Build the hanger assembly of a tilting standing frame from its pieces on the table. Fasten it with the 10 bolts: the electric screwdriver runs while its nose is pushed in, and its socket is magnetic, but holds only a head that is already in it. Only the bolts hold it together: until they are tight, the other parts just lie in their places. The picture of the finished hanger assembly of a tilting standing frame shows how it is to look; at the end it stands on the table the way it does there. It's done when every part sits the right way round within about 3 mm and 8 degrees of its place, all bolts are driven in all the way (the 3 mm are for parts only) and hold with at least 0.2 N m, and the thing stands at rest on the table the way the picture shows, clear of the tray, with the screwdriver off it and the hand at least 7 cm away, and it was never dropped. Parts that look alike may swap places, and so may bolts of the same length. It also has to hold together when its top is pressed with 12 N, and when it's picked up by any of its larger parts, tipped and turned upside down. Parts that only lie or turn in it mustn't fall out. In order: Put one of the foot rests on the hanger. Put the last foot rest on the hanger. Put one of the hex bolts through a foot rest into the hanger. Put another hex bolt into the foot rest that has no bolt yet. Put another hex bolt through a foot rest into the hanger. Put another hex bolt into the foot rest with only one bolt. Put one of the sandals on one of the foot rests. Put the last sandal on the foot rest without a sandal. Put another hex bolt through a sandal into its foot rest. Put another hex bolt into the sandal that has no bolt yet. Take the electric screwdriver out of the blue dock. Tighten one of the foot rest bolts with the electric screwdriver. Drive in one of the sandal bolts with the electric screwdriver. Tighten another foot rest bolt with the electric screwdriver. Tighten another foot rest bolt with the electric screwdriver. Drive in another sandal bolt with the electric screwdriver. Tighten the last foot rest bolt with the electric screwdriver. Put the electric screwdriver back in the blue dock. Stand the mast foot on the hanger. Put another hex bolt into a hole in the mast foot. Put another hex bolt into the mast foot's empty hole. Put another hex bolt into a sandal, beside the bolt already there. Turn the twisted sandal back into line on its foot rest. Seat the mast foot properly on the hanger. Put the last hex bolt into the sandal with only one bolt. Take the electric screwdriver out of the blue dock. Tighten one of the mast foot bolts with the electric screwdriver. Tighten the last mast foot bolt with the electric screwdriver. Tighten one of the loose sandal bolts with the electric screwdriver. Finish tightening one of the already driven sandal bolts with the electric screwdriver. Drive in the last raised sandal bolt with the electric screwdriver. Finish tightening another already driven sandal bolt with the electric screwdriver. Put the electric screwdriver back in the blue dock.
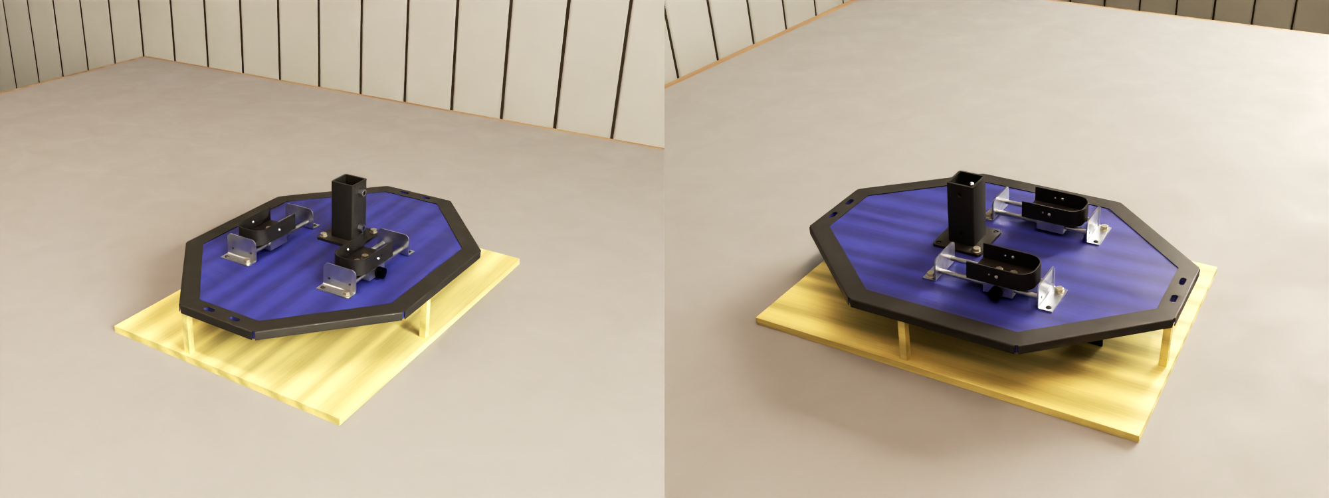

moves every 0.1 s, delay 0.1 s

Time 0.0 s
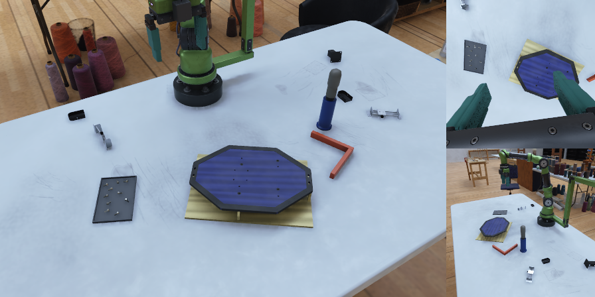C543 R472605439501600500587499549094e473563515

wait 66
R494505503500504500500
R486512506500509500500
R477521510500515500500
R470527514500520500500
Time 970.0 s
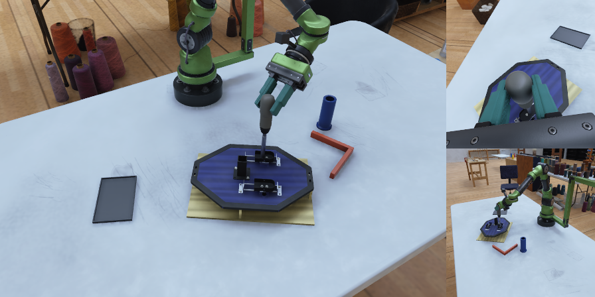C543 R521638430447557438424500565034e500568512

hold
hold
hold
hold
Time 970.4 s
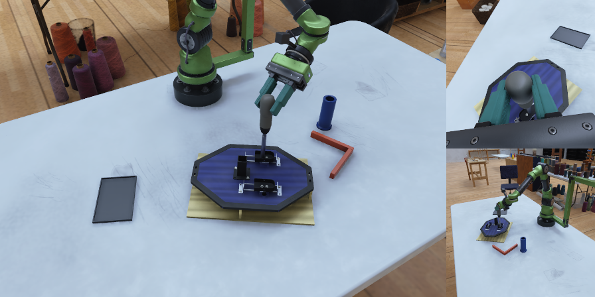C543 R521637430446557438424500565034e500568512

R501502500
R501503501
R501504501
hold
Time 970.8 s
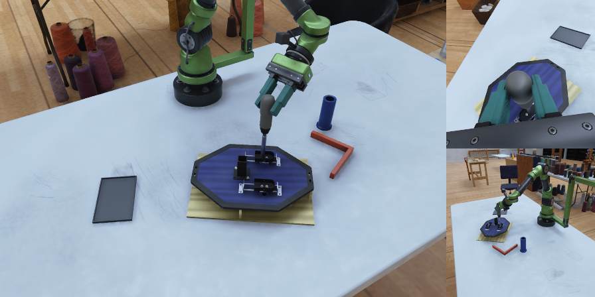C543 R521638430446557438424500565034e501568512

hold
R500504501
hold
R501504501
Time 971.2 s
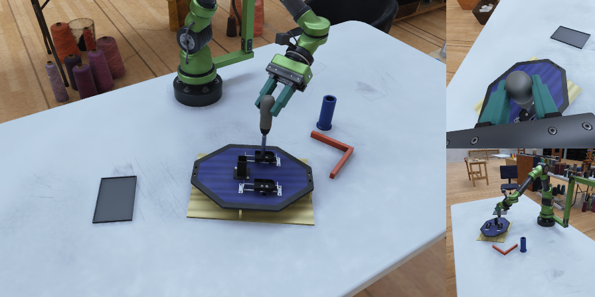C543 R521638430446557437424500565034e501568512

hold
R501504500
R500504501
hold
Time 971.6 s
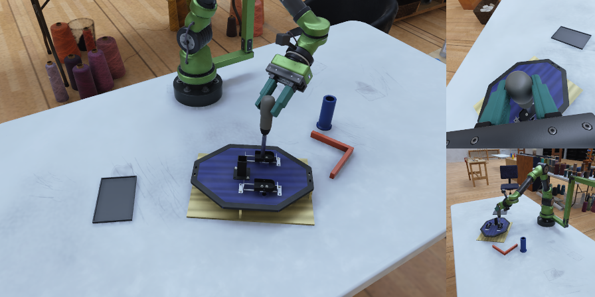C543 R521638430446556437424500565034e501569512

R500505501
hold
hold
hold
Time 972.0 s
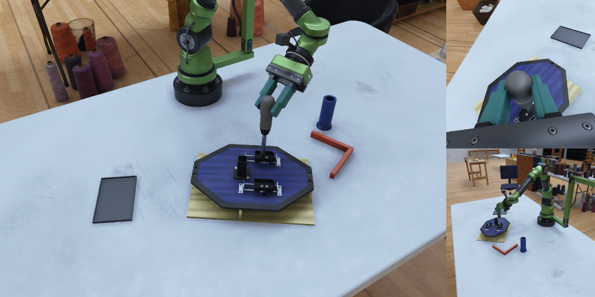C543 R521639430446556437424500565034e501569512

hold
hold
hold
hold
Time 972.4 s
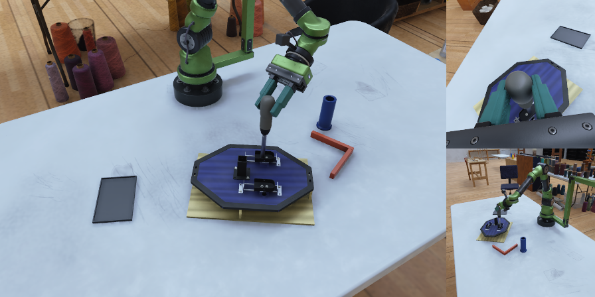C543 R521639430446556437424500565034e501569512

hold
hold
hold
R500504500
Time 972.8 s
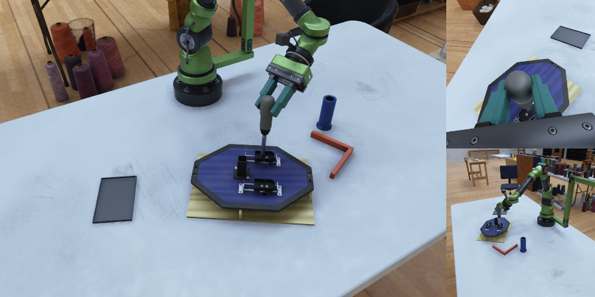C543 R521639430446556437424500565034e501569512

hold
hold
hold
hold
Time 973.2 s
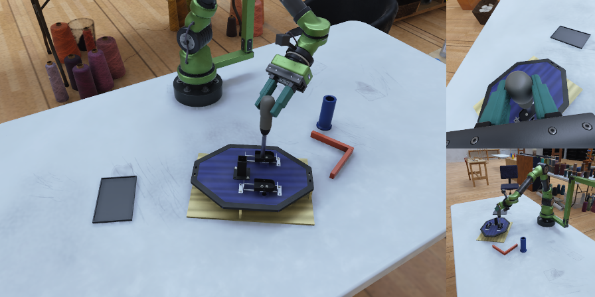C543 R521639430446557437424500565034e501569512

hold
hold
hold
hold
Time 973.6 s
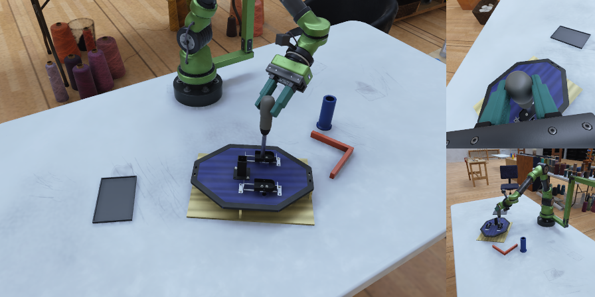C543 R521639430446557437424500565034e501569512

hold
hold
hold
hold
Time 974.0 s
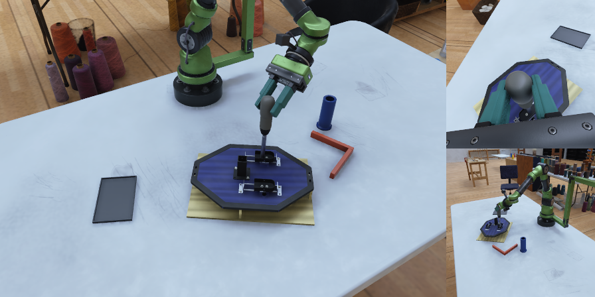C543 R521639430446557437424500565034e501569512

hold
hold
hold
hold
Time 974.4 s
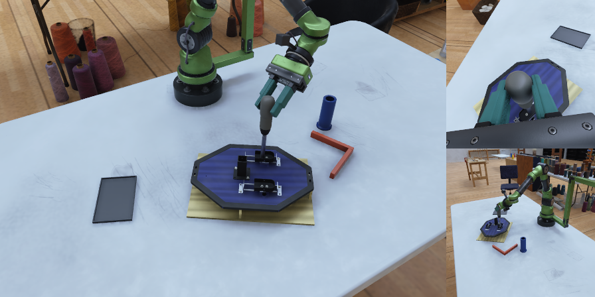C543 R521639430446557437424500565034e501569512

hold
hold
hold
hold
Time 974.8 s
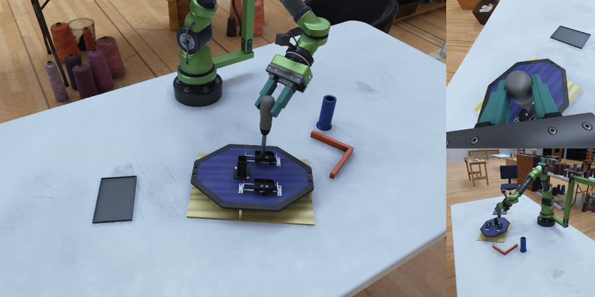C543 R521639430446557437424500565034e501569512

hold
hold
hold
hold
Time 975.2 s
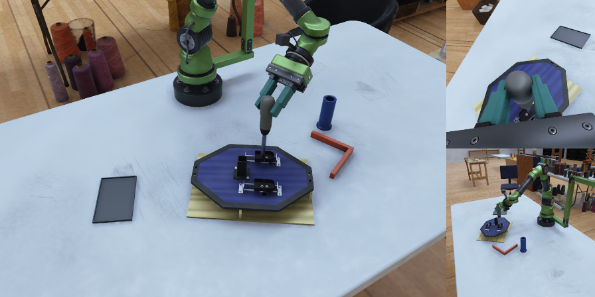C543 R521639430446557437424500565034e501569512

hold
hold
hold
hold
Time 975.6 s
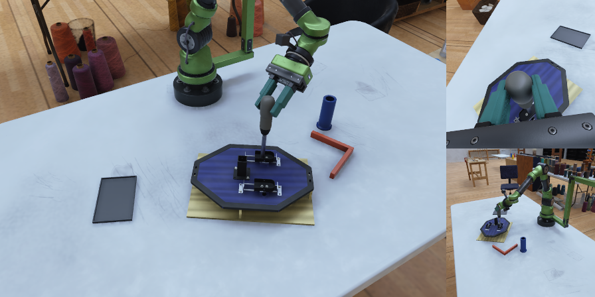C543 R521639430446557437424500565034e501569512

hold
hold
hold
hold
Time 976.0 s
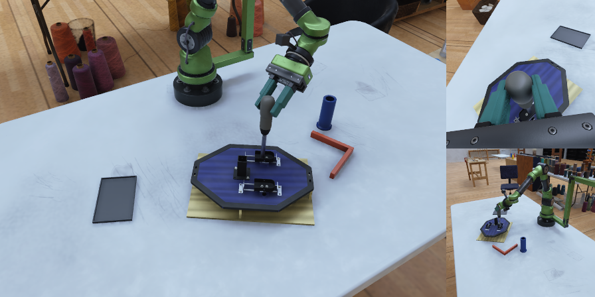C543 R521639430446557437424500565034e501569512

hold
hold
hold
hold
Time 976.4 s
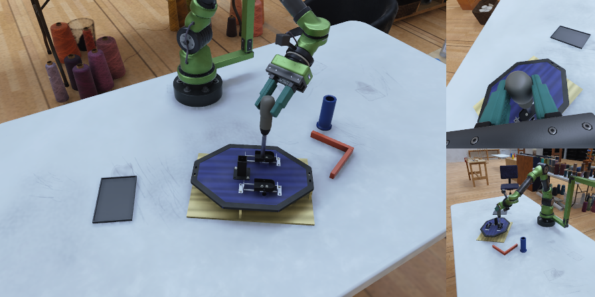C543 R521639430446557437424500565034e501569512

hold
hold
hold
hold
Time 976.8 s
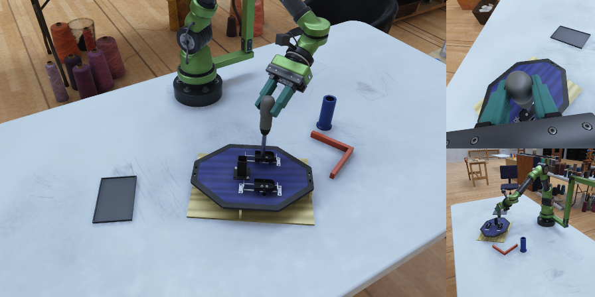C543 R521639430446557437424500565034e501569512

hold
hold
hold
hold
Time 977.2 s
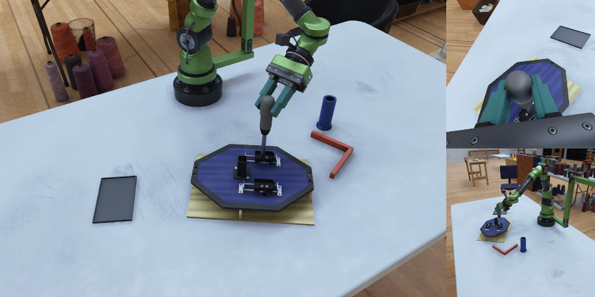C543 R521639430446557437424500565034e501569512

hold
hold
hold
hold
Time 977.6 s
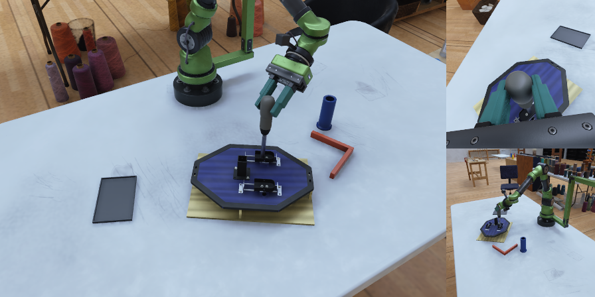C543 R521639430446557437424500565034e501569512

hold
hold
hold
hold
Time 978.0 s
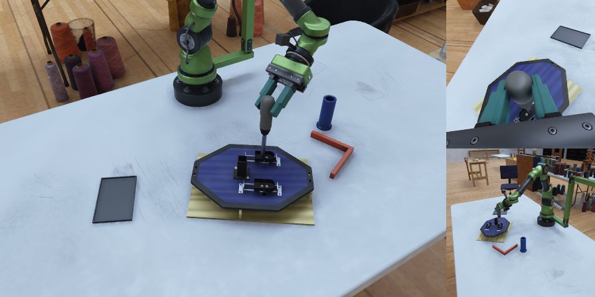C543 R521639430446557437424500565034e501569512

hold
hold
R500502501
R500493501
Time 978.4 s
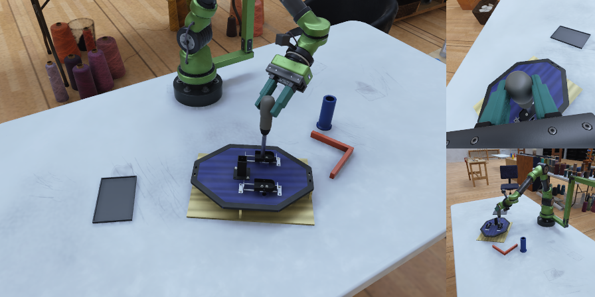C543 R521639430446557437424500565034e501569512

R501482501
R501473501
R503468503500498499500
R513472512500492500500
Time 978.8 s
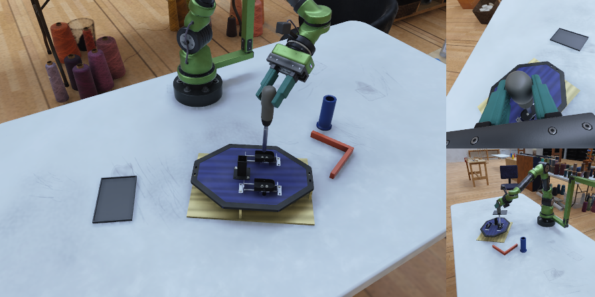C543 R521630431448558438424501565034e498567514

R525477522500486501500
R534483530499481501500
R539486535499479500500
R540490538500478500500
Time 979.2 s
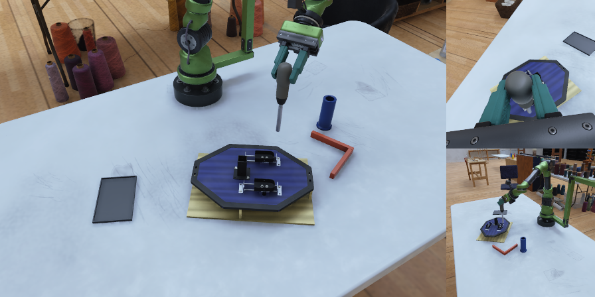C543 R535621443466557426409501542034e490564521

R540493539501477500500
R541495538500477500500
R543497537500477500500
R543501538500477500500
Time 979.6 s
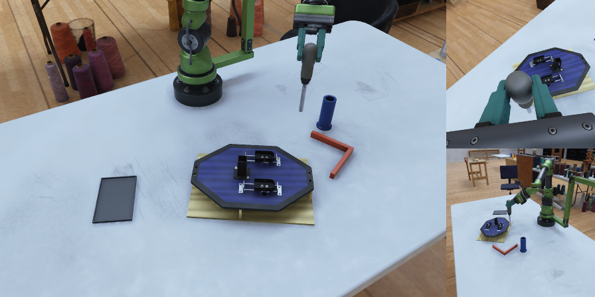C543 R550619458489558419401501514034e485562525

R542504538500477500500
R540504538500478500500
R537504536500480500500
R529504529500484500500
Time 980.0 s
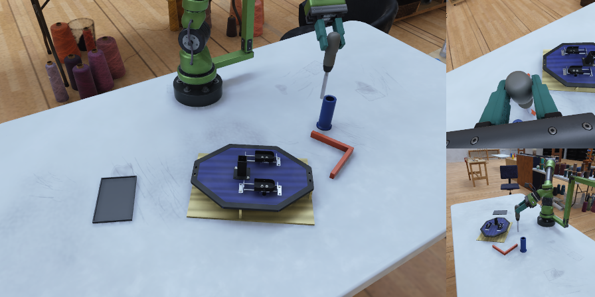C543 R568620474516558420402500481034e485562527

R520503519500489500500
R510502509500494499500
R503500503
R500499500500500500500
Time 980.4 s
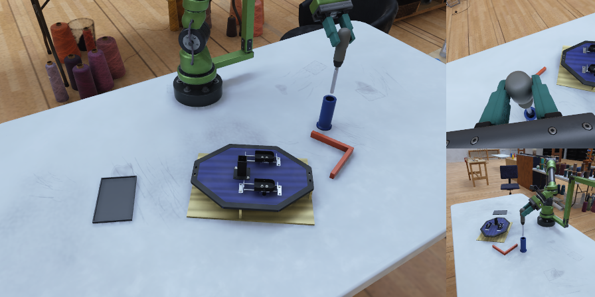C543 R575621481528557423406501467034e486562528

hold
hold
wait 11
R500501501
R499509501
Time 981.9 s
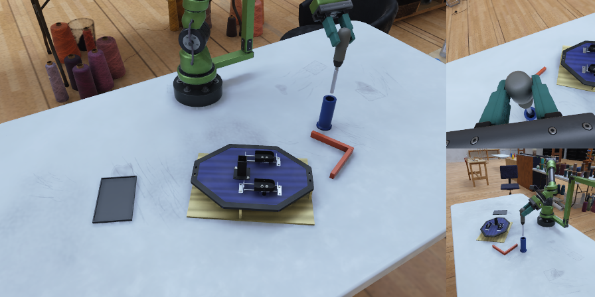C543 R575621481527558423406501467034e486562528

R499520501
R500528500
R500531499
R500530499
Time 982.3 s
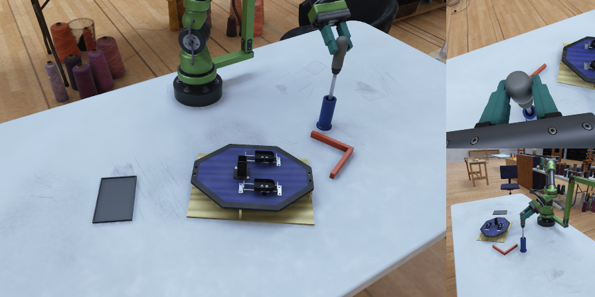C543 R575629481527557423405501467034e489563527

R499527499
R500523500
R500519500
R500517500
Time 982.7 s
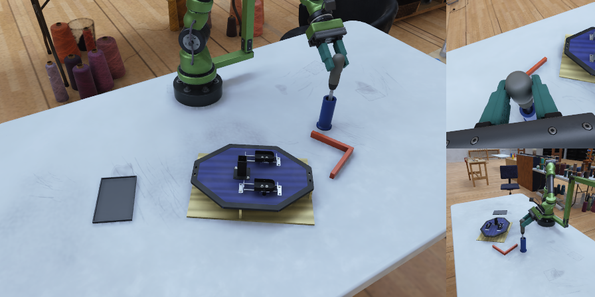C543 R575641480527557423405501467034e495564526

R500516500
R500510501
hold
R500500500
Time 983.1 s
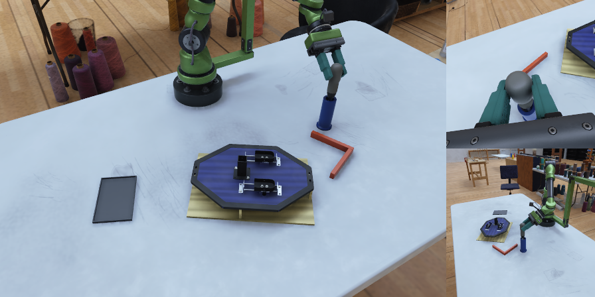C543 R575647480527557423406501467034e499566526

hold
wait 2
R500500500
R500502501
R500504501
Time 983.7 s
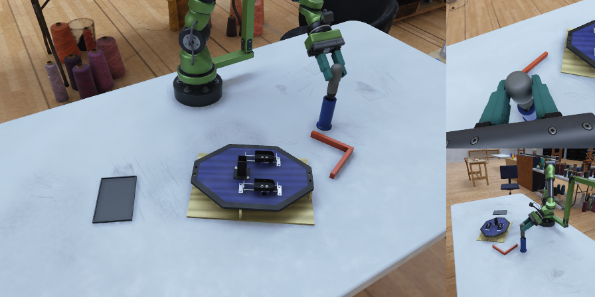C543 R575648480527557423405501467034e499566526

R500504501
R501504500
R501505501
R500505501
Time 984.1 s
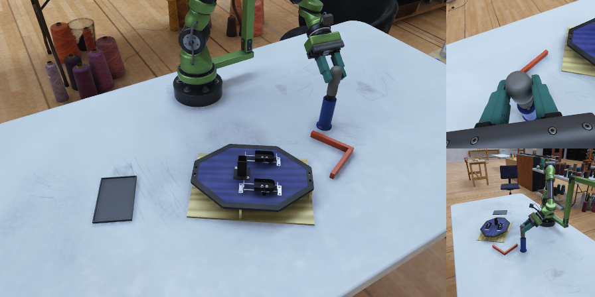C543 R575650481527557423405501467034e500566525

R500504501
R500503500
R500502500
hold
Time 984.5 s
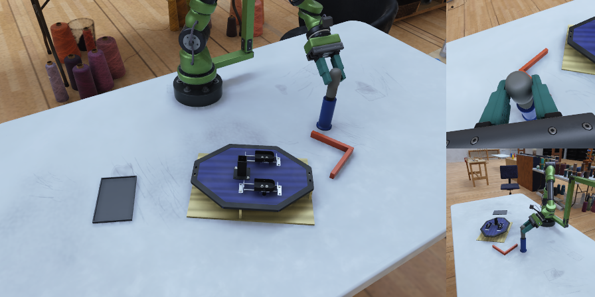C543 R575651481527557423405500467034e501567525

hold
hold
hold
R501500499500500500530
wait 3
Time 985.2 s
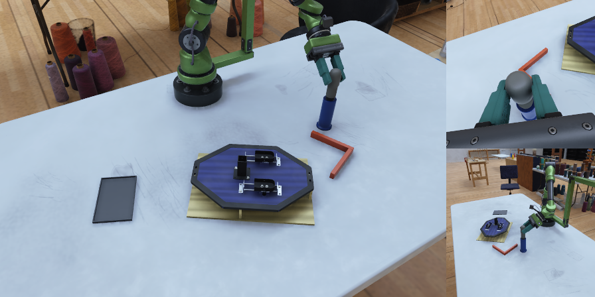C543 R575652481527558423405500468034e501567525

hold
hold
hold
hold
